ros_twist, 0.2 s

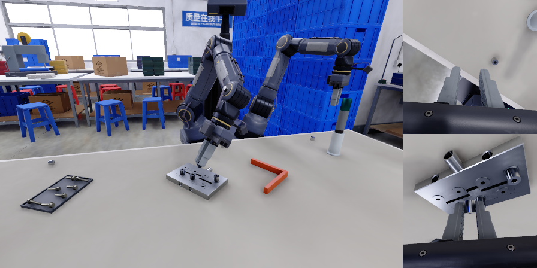R 527 -250 63, 14 -51 -85, 96 26 0, 15. L 332 401 172, 1 0 -100, 50 -86 1, 25. Base. Camera 1078 -380 369, -91 21 -36, 23 97 0

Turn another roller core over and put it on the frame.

right_twist: {linear: {x: 0.153, y: 0.024, z: -0.006}, angular: {x: -0.91, y: -0.24, z: 0.00}}
right_gripper: {position: 0.009}
left_twist: {linear: {x: -0.001, y: 0.003, z: -0.001}, angular: {x: 0.00, y: 0.00, z: 0.00}}
left_gripper: {position: 0.025}
cmd_vel: {linear: {x: 0.000, y: 0.000}, angular: {z: 0.00}}
